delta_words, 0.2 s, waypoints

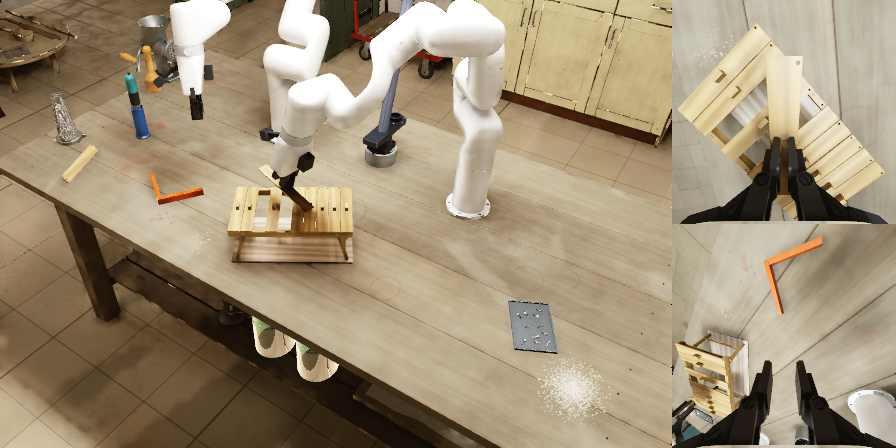R -385 890 1518, 4 95 -29, -11 30 95, 25. L -118 929 1243, -20 97 15, 68 2 73, 7. Camera 1126, 0 65 76, 100 0 0

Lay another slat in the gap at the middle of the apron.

R left 37 down 18 away 35 tipaway 8 cw 9 open 3 L left 2 down 8 near 4 tipnear 6 cw 18 tipright 2 close 7
